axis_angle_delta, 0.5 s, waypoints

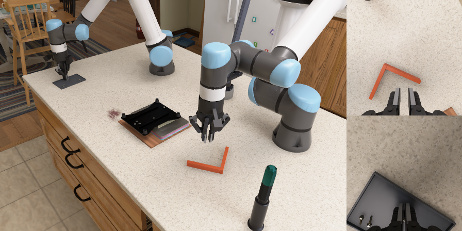R 545 -646 28, 0 0 -100, -77 -64 0, 2. L 463 323 173, 0 0 -100, 84 -54 0, 12. Camera 1036 817 761, -54 -62 -57, -76 65 1

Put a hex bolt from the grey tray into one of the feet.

right position: 0.0 0.0 0.9; gripper: 0.0
left position: 1.3 -3.7 0.5; rotation: 0.01 0.00 -1.00 18.6
